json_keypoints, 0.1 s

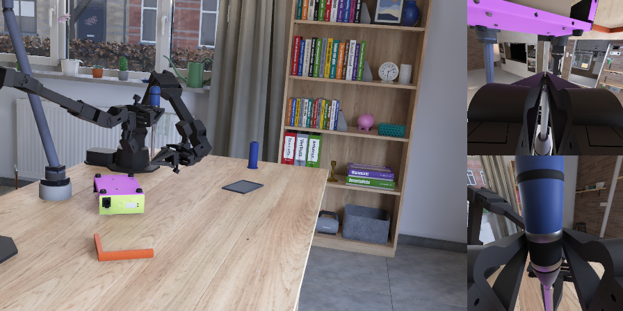R 310 74 1063, 42 91 8, 91 -42 0, 34. L 306 70 900, -57 -82 -10, 82 -57 0, 2. Camera 897 -1465 1298, -21 95 -22, 97 23 7
{"right": {"points": [259.9, -34.8, 1053.4, 285.5, 85.1, 1063.1, 334.4, 62.6, 1063.0]}, "left": {"points": [374.5, 167.9, 911.6, 315.1, 63.7, 900.0, 297.2, 76.1, 900.1]}}

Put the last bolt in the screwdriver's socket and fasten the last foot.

{"right": {"points": [259.9, -34.8, 1053.1, 287.5, 84.2, 1063.1, 332.4, 63.5, 1063.0]}, "left": {"points": [374.5, 167.9, 911.3, 314.7, 64.0, 899.8, 297.9, 75.8, 899.8]}}
